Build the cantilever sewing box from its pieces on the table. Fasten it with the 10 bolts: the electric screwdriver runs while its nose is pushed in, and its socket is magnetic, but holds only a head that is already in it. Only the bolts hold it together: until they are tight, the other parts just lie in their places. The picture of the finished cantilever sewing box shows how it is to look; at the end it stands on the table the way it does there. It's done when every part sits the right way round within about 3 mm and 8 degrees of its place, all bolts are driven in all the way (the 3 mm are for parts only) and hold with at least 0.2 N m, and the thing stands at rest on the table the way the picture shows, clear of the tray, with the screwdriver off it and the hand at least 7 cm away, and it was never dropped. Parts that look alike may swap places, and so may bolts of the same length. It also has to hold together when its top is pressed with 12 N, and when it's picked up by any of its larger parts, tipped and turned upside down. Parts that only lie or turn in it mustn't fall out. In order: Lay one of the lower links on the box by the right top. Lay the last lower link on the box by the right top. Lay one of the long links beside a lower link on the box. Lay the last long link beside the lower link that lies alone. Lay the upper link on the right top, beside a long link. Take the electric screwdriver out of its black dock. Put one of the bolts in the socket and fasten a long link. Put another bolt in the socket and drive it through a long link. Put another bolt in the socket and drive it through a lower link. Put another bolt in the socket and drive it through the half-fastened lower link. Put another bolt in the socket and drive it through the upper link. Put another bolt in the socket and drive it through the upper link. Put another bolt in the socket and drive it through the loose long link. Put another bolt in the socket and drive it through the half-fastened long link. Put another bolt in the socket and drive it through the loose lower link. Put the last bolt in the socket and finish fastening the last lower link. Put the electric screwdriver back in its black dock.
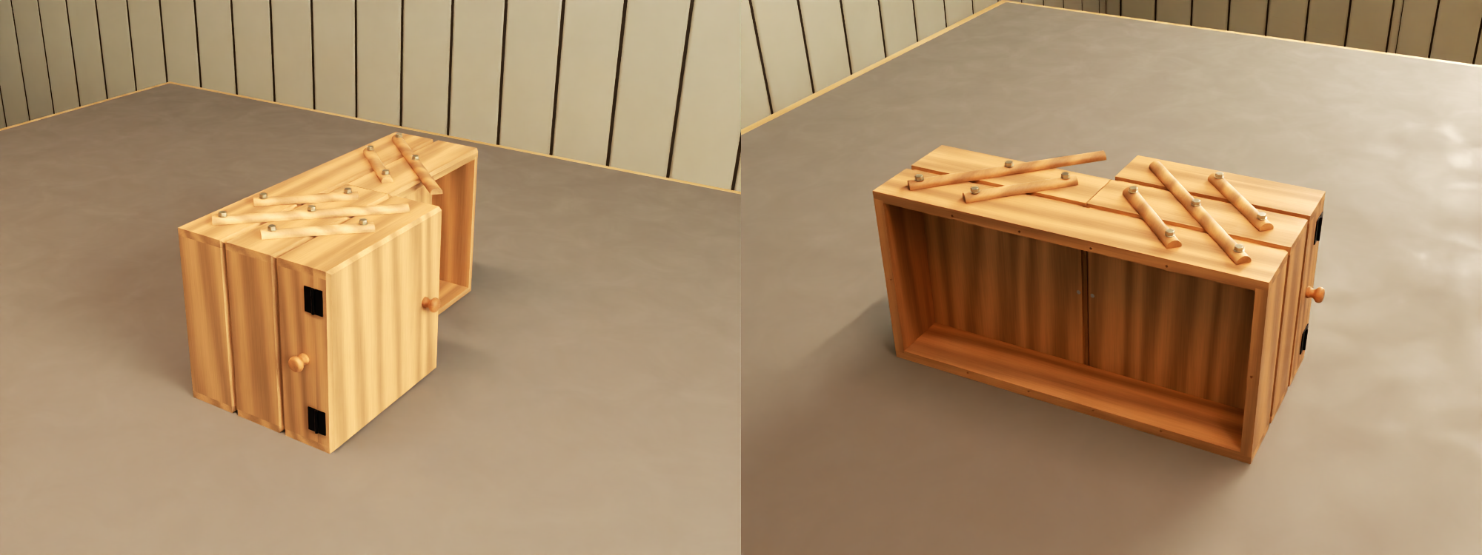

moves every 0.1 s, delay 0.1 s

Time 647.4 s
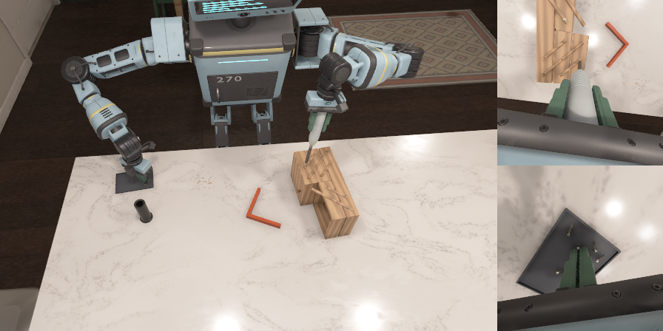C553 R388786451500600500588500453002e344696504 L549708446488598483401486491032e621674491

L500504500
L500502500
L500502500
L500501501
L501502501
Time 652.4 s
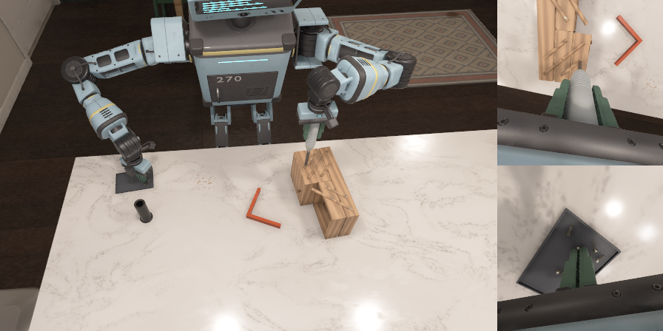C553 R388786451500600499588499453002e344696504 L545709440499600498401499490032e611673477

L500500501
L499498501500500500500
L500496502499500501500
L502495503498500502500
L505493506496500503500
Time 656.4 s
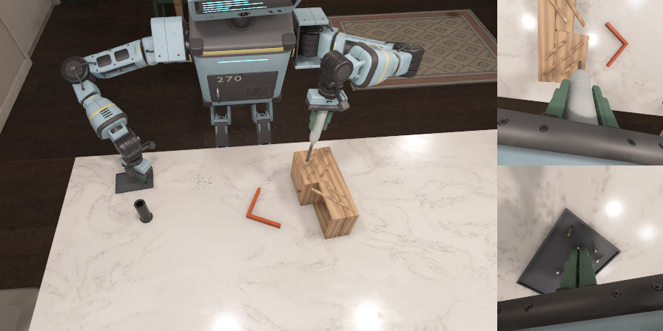C553 R388786451500600500588500453002e344696504 L550706446488598483401486491032e621674491

hold
hold
hold
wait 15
L500500500
L500501501
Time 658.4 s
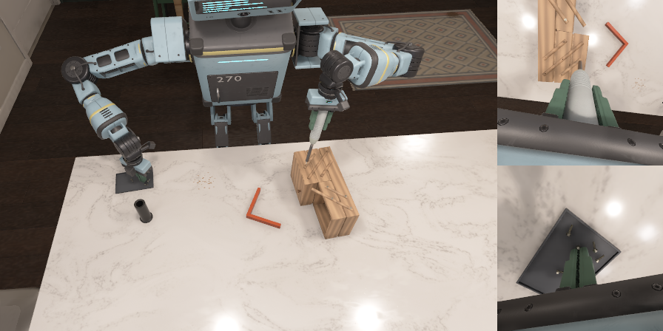C553 R388786451500600500588500453002e344696504 L550706446488598483401486491032e621674491

L499503501
L499504500
L499504500
L500504500
L501504500
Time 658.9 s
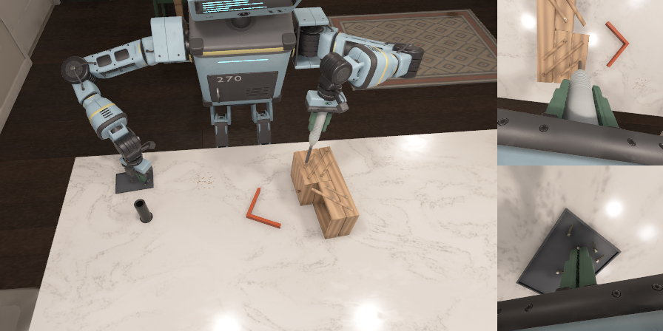C553 R388786451500600500588500453002e344696504 L549708446488598483401486491032e621675491

L501503500
L500503500
L499502500
L500502501
hold
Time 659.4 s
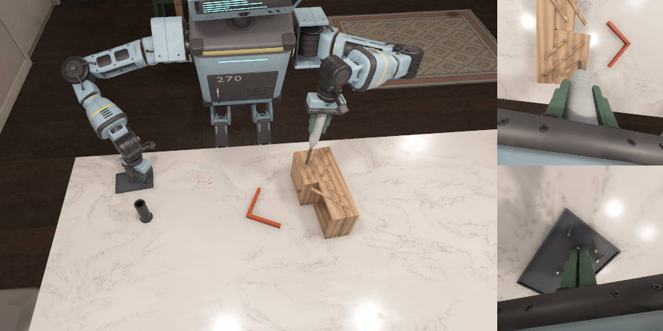C553 R388786451500600499588500453002e344696504 L550710446488598483401486491032e622676491

L499502499502500499500
L497502496504500497500
L495502494505500496500
L495502493506500496500
L495502493506500496500
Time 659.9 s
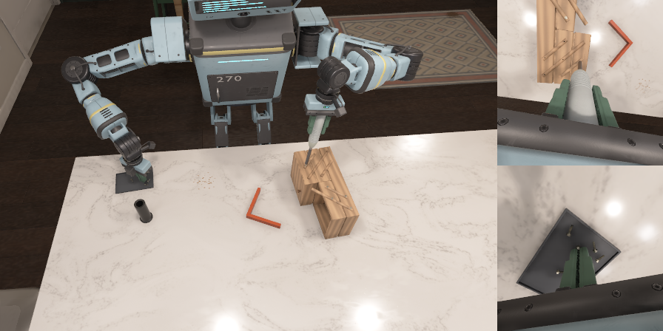C553 R388786451500600499588499453002e344696504 L549710445491599487401489491032e619675488

L495499492505500496500
L495497493505500496500
L495498493505500496500
L495498493504500497500
L497499495503500498500
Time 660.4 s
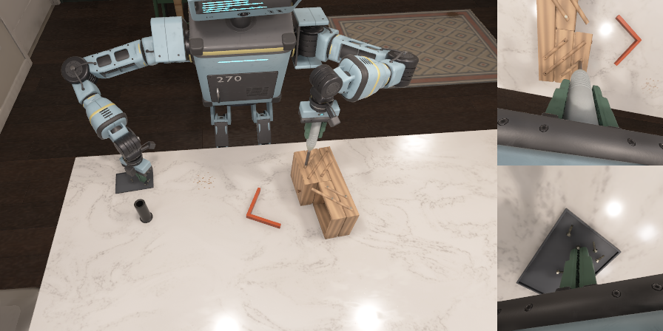C553 R388786451500600500588500453002e344696504 L546710441498600497401498490032e612673479

hold
hold
L499499500
hold
hold
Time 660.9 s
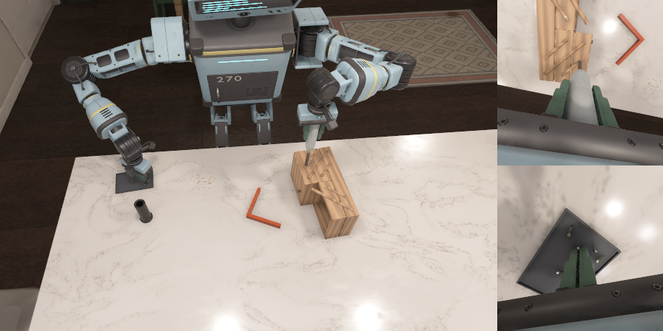C553 R388786451500600500588500453002e344696504 L545710440500600500400500490032e610673477

hold
hold
hold
hold
hold
hold
hold
L500499500
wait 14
L500500500
L500502500
L500504500
L500505500
hold
hold
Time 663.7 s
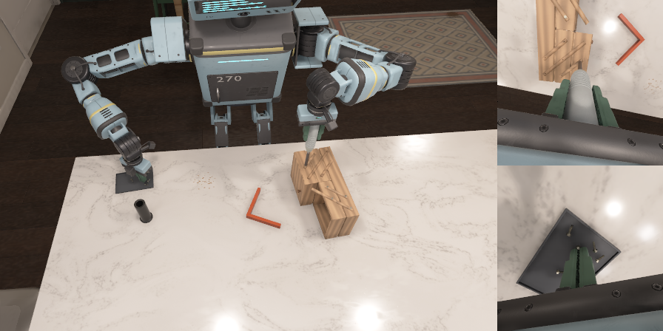C553 R388786451500600499588499453002e344696504 L545711440500600500400500490032e611674477

L500504499
hold
hold
hold
hold
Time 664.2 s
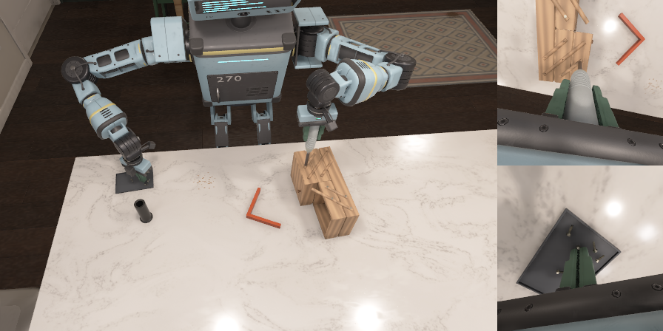C553 R388786451500600499588499453002e344696504 L545711440500600500400500490032e611674477

hold
L500504500
hold
hold
hold
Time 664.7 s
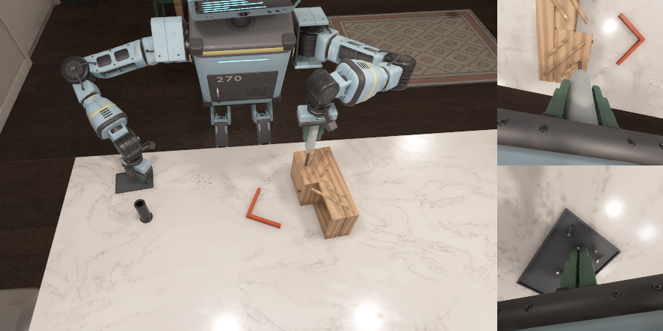C553 R388786451500600499588499453002e344696504 L545711440499600500400499490032e611674477

L500504499
hold
hold
hold
L500504500
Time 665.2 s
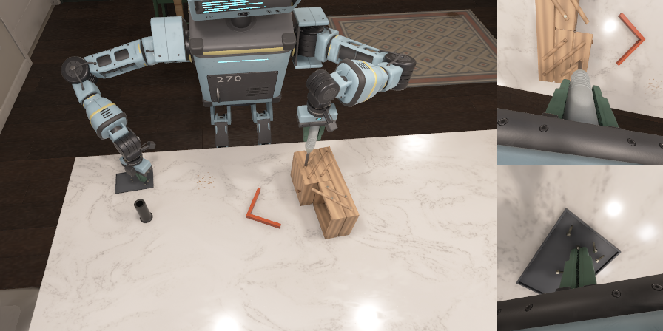C553 R388786451500600499588499453002e344696504 L545712440499600500400499490032e611674477

hold
hold
hold
L500504499
hold
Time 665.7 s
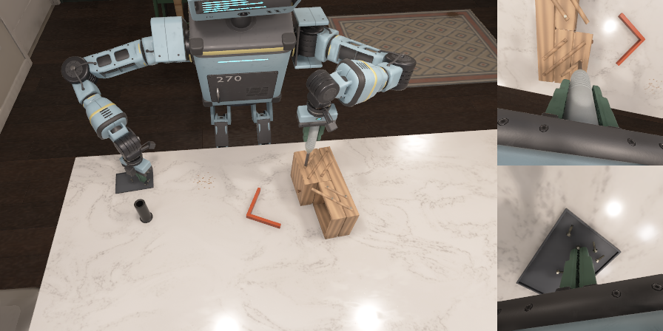C553 R388786451500600499588499453002e344696504 L545712440499600500400499490032e611674477

hold
hold
L499504500
hold
hold
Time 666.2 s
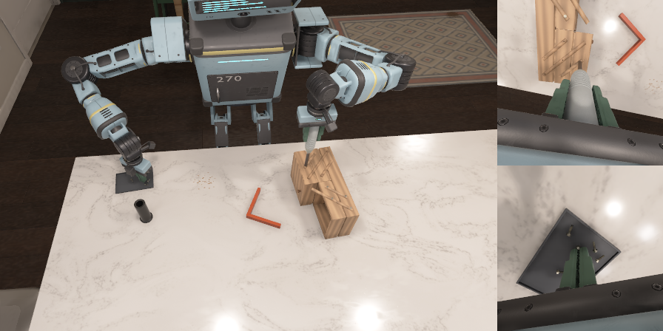C553 R388786451500600499588499453002e344696504 L545712440500600500400500490032e611674477

L500504499
hold
hold
hold
L500504500
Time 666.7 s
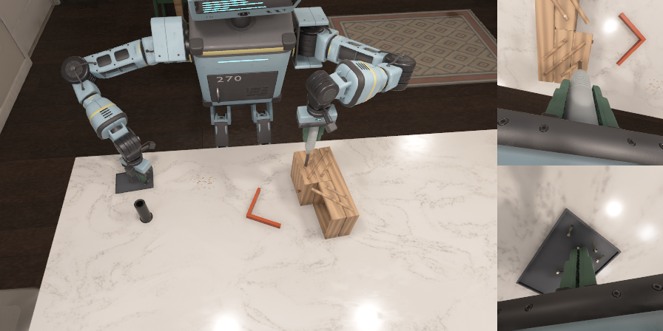C553 R388786451500600499588499453002e344696504 L545712440500600500400500490032e611674477

hold
hold
hold
L500504499
hold
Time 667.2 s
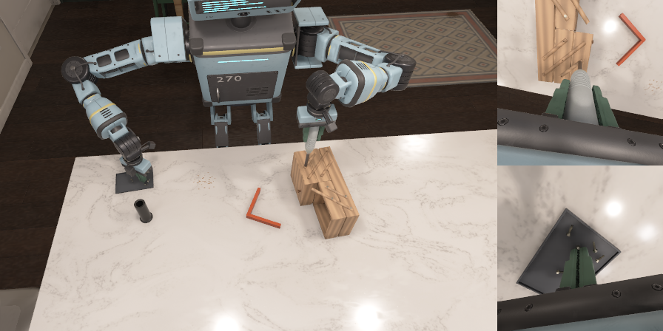C553 R388786451500600499588499453002e344696504 L545712440499600500401499489032e611674477

hold
hold
hold
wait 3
Le484569484
hold
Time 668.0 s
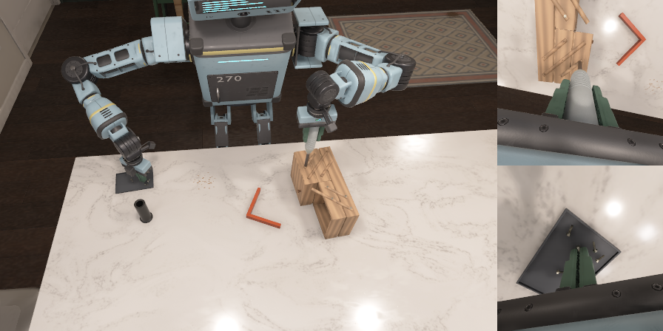C553 R388786451500600499588499453002e344696504 L545712440500600500400500490032e611674477

L501506499
hold
hold
hold
hold
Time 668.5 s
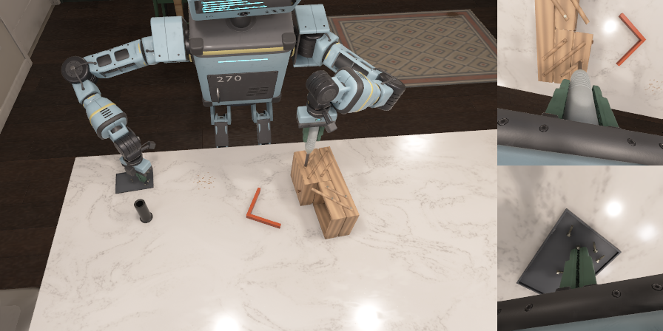C553 R388786451500600499588499453002e344696504 L545713440500600500401500490032e606691473

hold
hold
hold
hold
hold
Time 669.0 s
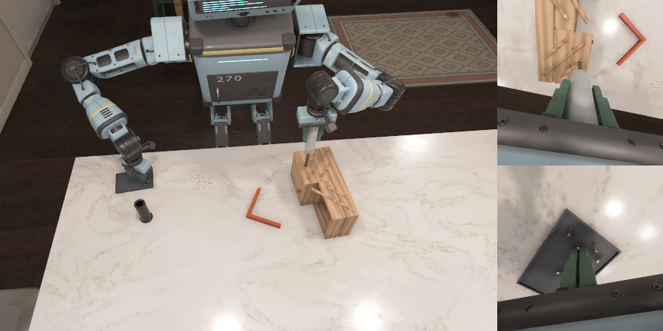C553 R388786451500600500588500453002e344696504 L545713440500600500400500490032e606691473

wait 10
L500503500
R500499500 L501492500500498500500e503488501
R500496500 L501478501500495500500e505473502
R500492500 L494475502500498502500e502470501
R500489500 L485479502499503505500e498476499
R503486499500502499500 L475489502499504507500e496481497
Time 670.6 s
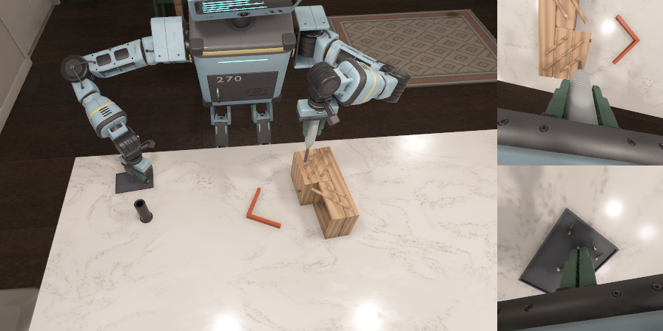C553 R388784451500600499588500453002e344695504 L543705440497600500401497487032e607683473

R509483498501504497500 L468495501499502510500e496484497
R519483498501507495500 L459502502499501513500e493493494
R528484497502510493500 L453505503499500515500
R538485496503514491500 L448507502499500516500
R545484493503518489500 L446506500498500516500
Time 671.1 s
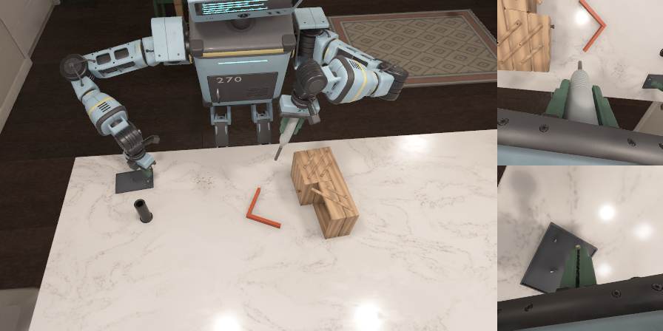C553 R398775450509600501581493442002e344694504 L523705441476597498403476490032e604678470

R549485493504519488500 L447508502498500516500
R550485493505519487500 L450509504498500516500
R551484493507519487500 L455509504499500514500e485516491
R551483493508519487500 L463509502499501511500
R551482493508519488500e513513479 L472509501499501508500
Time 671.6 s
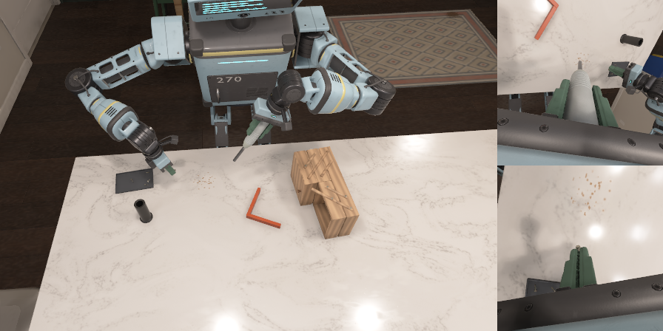C553 R425766446532595503552485416002e348702495 L496709442451587495413451492032e595686463

R551484494509518488500 L482509501500500505500
R552483493509518488500 L490506501
R552484494510517488500 L495505501
R546484495509514490500
R538485496507511492500
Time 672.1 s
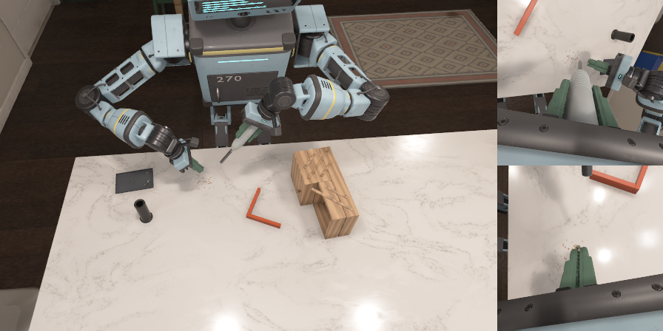C553 R453757442553584505519494402002e357711483 L489714443446584495416446492032e590691461

R528487498505508494500
R519490500503505497500 L500500500499500501500
R511493501
R505496501500501499500
R502498500
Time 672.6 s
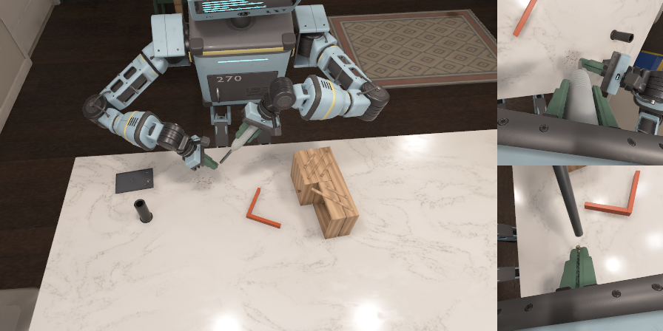C553 R464752442560580505509499400002e364716476 L489714443446584495417445493032e591691461

R500500500
hold
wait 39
R501499499
R503497498
R504496497
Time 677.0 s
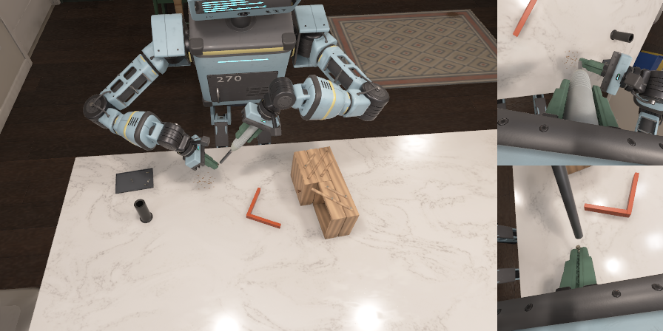C553 R465751442560580504508499400002e364716476 L489714443446584495417445493032e591691461

R503495497
R503495499
R503495500
R503496500
R502497500
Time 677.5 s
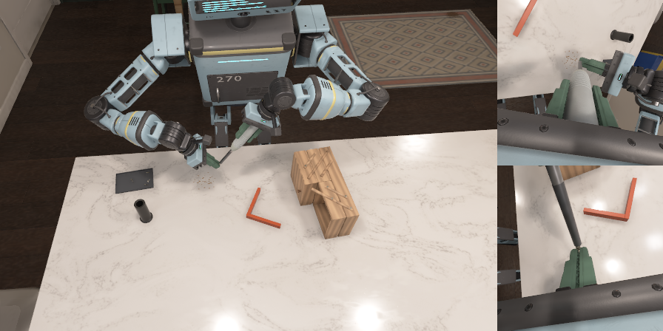C553 R467749441560580504508499400002e366716474 L489714443446584495417445493032e591691461

R502497500
R502497500
R501497500
R500497500
R500498500500500498500
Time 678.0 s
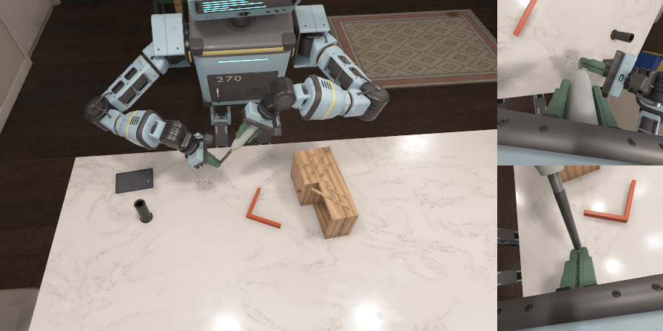C553 R467747441560580504508499400002e366715473 L489714443446584495417445493032e591691461

R500498500500500495500e495498504
R501498500501500491500
R503498501501500489500
R504496500500500490500
R504495500500500493500
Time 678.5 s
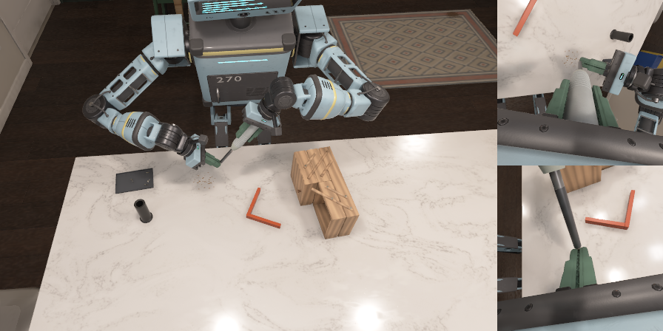C553 R468747441569572505508499400002e364716476 L489713443445584495417445493032e591691461

hold
R503497500500500497500
R502498500
R500499500
R499501500 L499501501
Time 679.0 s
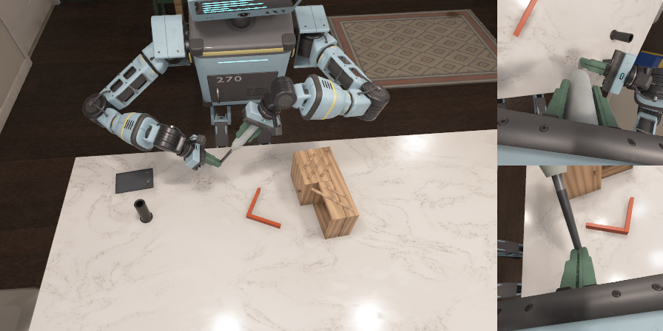C553 R468746440572569505508499400001e363716478 L489713442445584495417445493032e591691461

R499502500
hold
hold
hold
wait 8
L500499500501500500500
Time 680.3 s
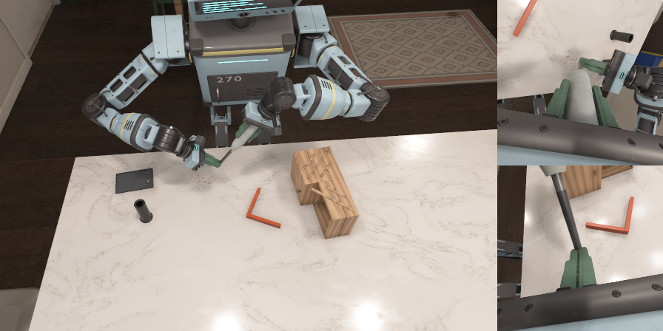C553 R468747440573568505508499400001e363717478 L489714443445584494417445493032e591691461

hold
hold
hold
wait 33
R500500500500500500514
R501500500500500500508 L500499502
